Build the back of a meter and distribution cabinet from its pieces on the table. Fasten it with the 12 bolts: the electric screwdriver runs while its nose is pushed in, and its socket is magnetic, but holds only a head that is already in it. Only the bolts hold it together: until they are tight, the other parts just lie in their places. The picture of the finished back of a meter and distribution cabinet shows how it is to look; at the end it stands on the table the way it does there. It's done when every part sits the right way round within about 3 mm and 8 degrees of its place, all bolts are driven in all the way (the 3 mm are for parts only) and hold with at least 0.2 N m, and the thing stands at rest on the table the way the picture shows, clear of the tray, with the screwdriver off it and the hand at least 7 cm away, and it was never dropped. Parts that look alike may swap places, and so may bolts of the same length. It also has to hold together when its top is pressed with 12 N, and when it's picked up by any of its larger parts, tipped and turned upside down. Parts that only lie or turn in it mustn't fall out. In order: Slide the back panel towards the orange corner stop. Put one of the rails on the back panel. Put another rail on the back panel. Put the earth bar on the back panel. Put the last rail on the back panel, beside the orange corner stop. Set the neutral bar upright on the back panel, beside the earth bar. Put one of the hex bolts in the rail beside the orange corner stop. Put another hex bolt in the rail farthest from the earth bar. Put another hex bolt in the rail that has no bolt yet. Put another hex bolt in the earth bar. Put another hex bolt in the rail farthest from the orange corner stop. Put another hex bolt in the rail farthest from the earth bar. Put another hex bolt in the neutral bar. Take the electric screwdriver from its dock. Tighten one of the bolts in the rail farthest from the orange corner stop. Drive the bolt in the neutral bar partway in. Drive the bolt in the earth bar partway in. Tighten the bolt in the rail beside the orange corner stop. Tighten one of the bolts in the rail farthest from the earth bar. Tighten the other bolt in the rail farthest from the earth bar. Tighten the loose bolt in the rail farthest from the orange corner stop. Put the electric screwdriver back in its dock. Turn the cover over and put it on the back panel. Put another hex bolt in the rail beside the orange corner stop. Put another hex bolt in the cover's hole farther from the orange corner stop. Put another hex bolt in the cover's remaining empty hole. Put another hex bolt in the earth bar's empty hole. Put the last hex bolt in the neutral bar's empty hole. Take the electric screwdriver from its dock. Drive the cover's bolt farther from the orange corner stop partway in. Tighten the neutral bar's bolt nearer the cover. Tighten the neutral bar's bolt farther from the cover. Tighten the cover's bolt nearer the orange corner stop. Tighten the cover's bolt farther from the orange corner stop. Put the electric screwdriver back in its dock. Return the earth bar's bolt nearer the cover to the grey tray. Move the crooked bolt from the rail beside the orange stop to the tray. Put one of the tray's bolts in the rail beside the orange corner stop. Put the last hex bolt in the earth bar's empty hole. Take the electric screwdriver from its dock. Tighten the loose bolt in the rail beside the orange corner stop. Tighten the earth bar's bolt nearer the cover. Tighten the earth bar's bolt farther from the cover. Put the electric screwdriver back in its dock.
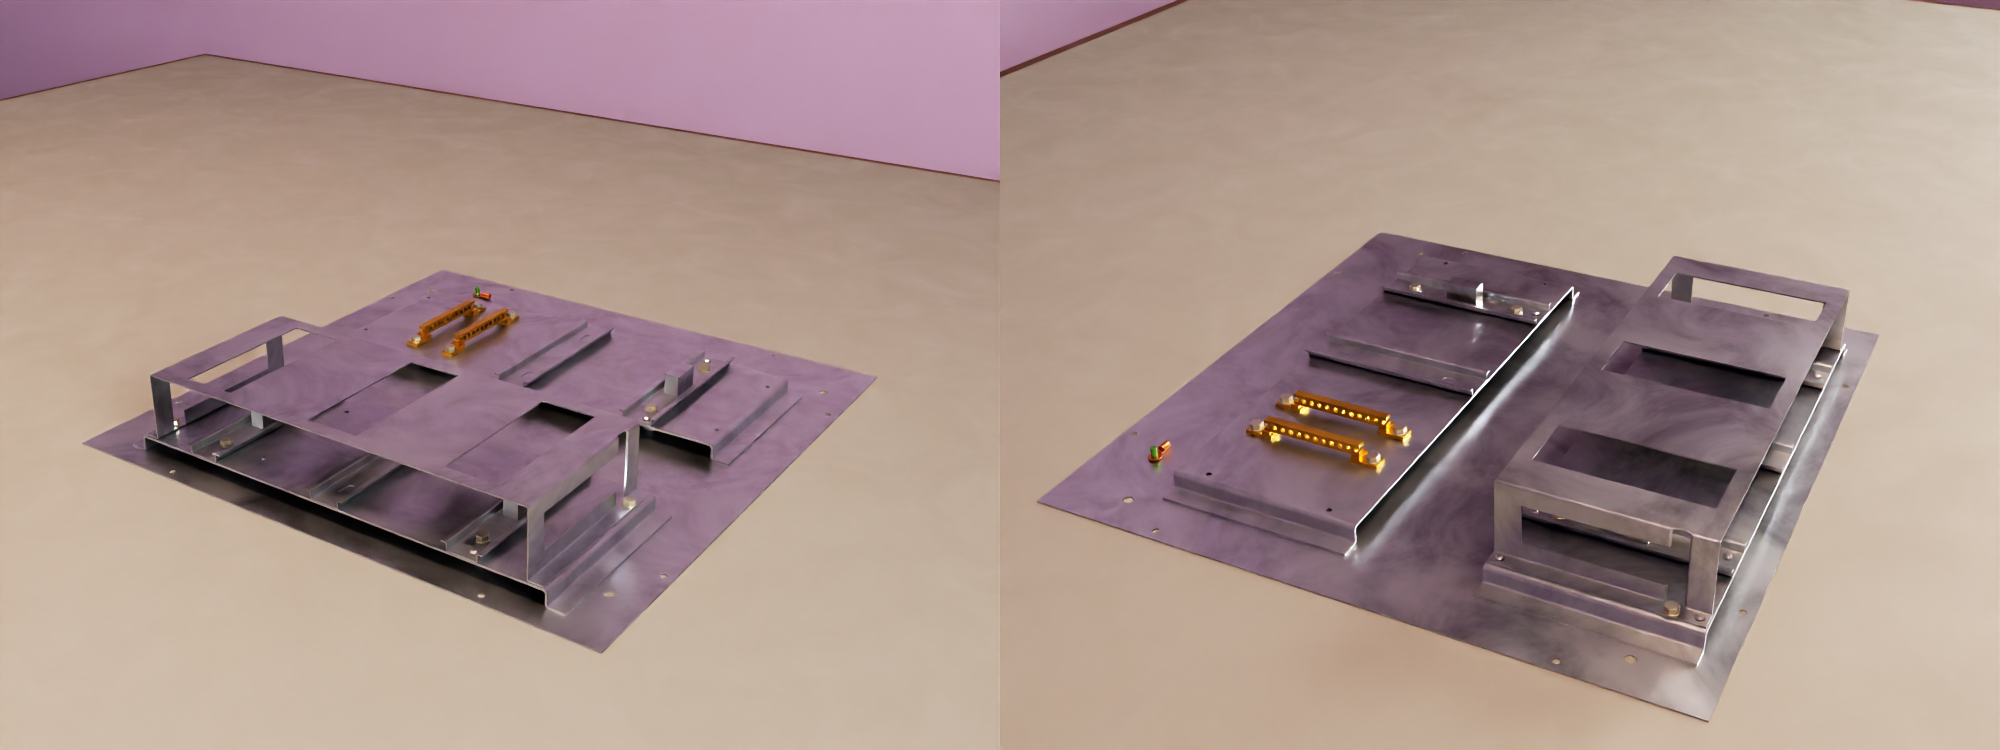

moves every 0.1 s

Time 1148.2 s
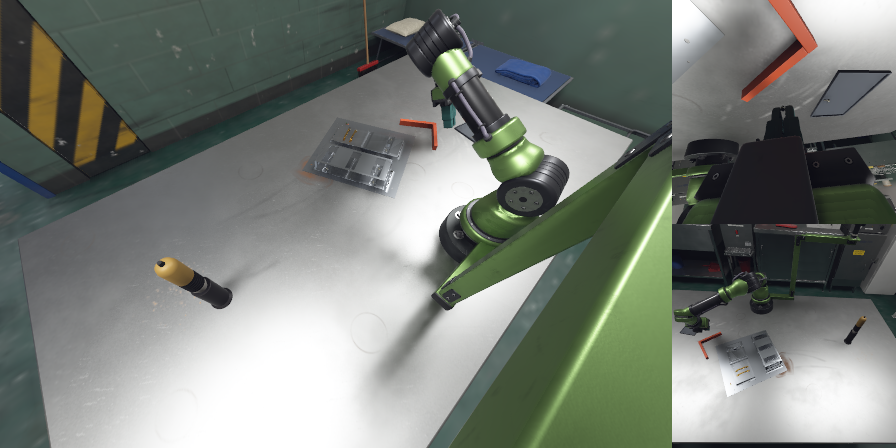C559 R592617419531590469572498569006e543543371

R441496496516524515500
R442498496516524512500
R443498496515524510500e479494468
R444499496514523507500
